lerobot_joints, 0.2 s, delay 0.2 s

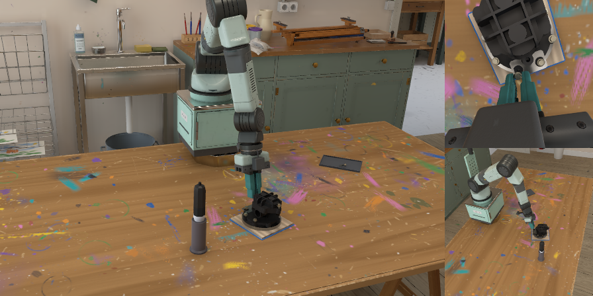R joints 15 49 15 127 42 -13 -57, 420 -36 64, 26 2 -97, 15 -99 2, 11. Camera 1626 -619 775, -86 34 -39, 35 94 4
{"j1.pos": 15.1, "j2.pos": 49.1, "j3.pos": 15.4, "j4.pos": 127.0, "j5.pos": 41.8, "j6.pos": -13.4, "j7.pos": -57.1, "grip.pos": 11}

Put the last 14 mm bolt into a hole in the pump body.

{"j1.pos": 15.1, "j2.pos": 50.0, "j3.pos": 15.4, "j4.pos": 126.2, "j5.pos": 41.5, "j6.pos": -13.5, "j7.pos": -57.1, "grip.pos": 1}
